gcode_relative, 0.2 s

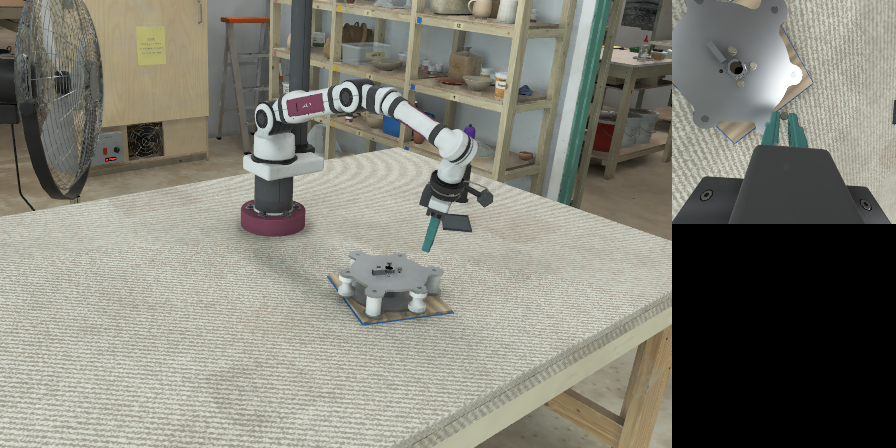R 487 65 872, -29 12 -95, -48 84 26, 11. Camera 1332 -920 1419, -70 60 -37, 63 77 6

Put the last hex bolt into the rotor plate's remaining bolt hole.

G91 G1 X1.4 Y-27.4 Z0.6 A-4.9 B0.8 C-6.6 S6.7
